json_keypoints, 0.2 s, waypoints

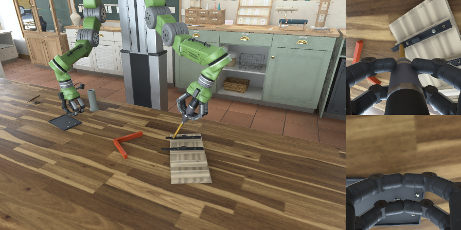R 442 -62 35, -2 11 -99, 12 99 10, 0, tips 18 -6 130, 18 6 130, -18 6 130, -18 -6 129. L 409 520 139, 10 -41 -91, 11 91 -40, 15, tips 19 16 130, 18 -15 130, -18 -11 129, -18 12 130. Base. Camera 1219 851 589, -80 -39 -46, -43 90 -1
{"right": {"points": [445.0, -75.0, 154.3, 441.2, -72.2, 34.0, 443.6, -52.4, 36.1], "thumb": [18.4, -6.0, 130.0], "index": [18.4, 5.7, 129.7], "middle": [-18.4, 5.7, 129.6], "ring": [-18.4, -5.7, 129.1]}, "left": {"points": [397.3, 568.8, 247.7, 411.3, 536.0, 131.8, 407.6, 504.3, 145.6], "thumb": [18.8, 15.5, 129.8], "index": [18.4, -15.2, 130.3], "middle": [-18.4, -10.9, 129.1], "ring": [-18.4, 11.9, 129.6]}, "base": [0.0, 0.0, 0.000]}

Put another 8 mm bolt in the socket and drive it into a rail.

{"right": {"points": [445.6, -75.8, 153.3, 441.7, -72.9, 33.0, 444.1, -53.2, 35.0], "thumb": [18.4, -2.4, 127.9], "index": [18.4, 0.9, 127.2], "middle": [-18.4, 0.8, 127.2], "ring": [-18.4, -2.4, 127.3]}, "left": {"points": [394.4, 575.3, 245.2, 407.9, 534.7, 132.7, 405.8, 516.5, 140.8], "thumb": [18.6, 10.0, 126.6], "index": [18.4, -3.6, 124.2], "middle": [-18.4, -4.2, 125.0], "ring": [-18.4, 2.5, 124.0]}, "base": [-0.3, 0.0, 0.000]}
